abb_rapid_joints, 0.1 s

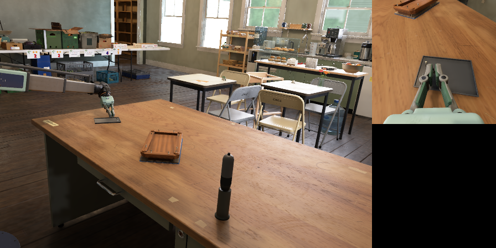R joints -17 77 207 207 -52 -111 -62, 811 61 37, -23 -84 -49, -96 27 0, 6. Torso joints 610. Base. Camera -148 -1502 578, 68 66 -31, 71 -70 6
MoveAbsJ [-17.2,77.3,206.6,206.7,-51.7,-110.7,-61.5], vmax, fine, tool0;
g_MoveTo 5.7;
Set_torso [610.0];
Set_base [0.0,0.0,0.0];

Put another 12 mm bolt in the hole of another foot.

MoveAbsJ [-13.4,79.2,186.1,186.1,-48.2,-106.5,-63.8], vmax, fine, tool0;
g_MoveTo 0.0;
